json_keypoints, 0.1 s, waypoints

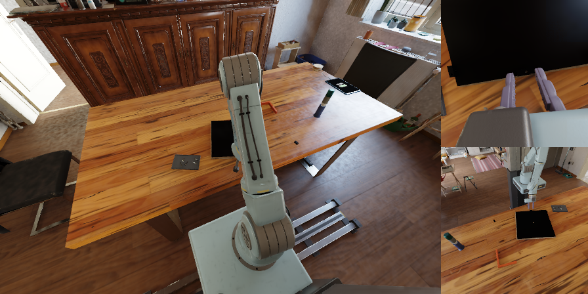R 467 -134 58, 54 -20 -82, -35 -94 0, 32. Base. Camera 11 155 737, 59 -25 -77, -39 -92 0
{"arm": {"points": [402.2, -109.8, 156.3, 475.7, -109.9, 58.0, 457.5, -158.3, 58.0]}, "base": [0.0, 0.0, 0.000]}

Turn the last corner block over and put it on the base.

{"arm": {"points": [409.5, -117.3, 165.7, 482.7, -117.2, 67.1, 464.5, -166.3, 67.4]}, "base": [0.0, 0.3, 0.000]}
